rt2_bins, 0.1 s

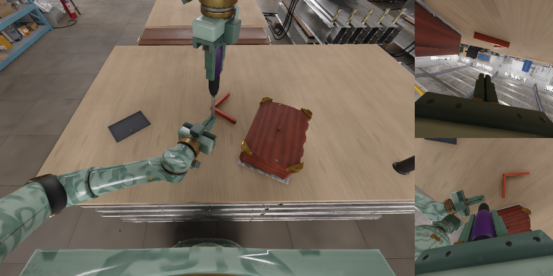R 531 -18 295, 0 1 -100, 86 -50 0, 34. L 522 -15 111, 86 -49 -14, 49 87 0, 2. Base. Head 0 56. Camera 165 0 535, 56 0 -83, 0 -100 0

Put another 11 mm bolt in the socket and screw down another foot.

0 128 128 127 128 128 128 198 128 128 128 128 128 128 248 128 128 128 128 128
